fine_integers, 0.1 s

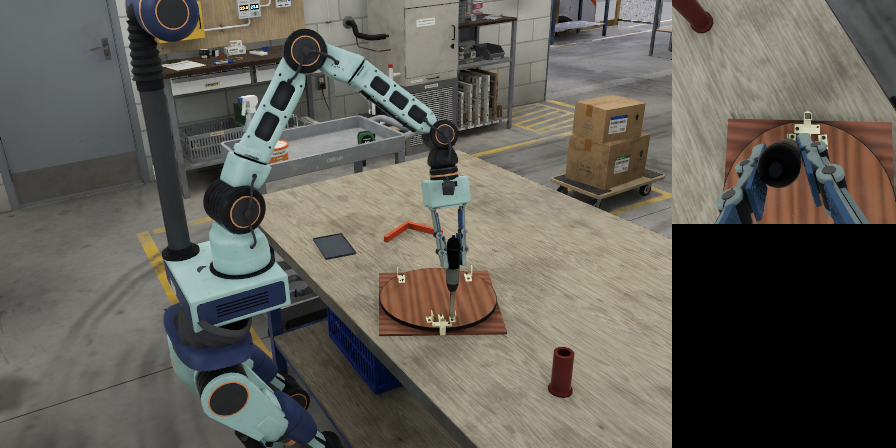R 467 -204 942, -7 -30 -95, -97 24 0, 30. Base. Camera -314 -1274 1635, 38 83 -41, 90 -44 -6
46669,-20366,94211,17760,-22643,2865,3021,0,0,0

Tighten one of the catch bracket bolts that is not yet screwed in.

46649,-20363,93862,17763,-22661,2867,1517,4,-1,-1
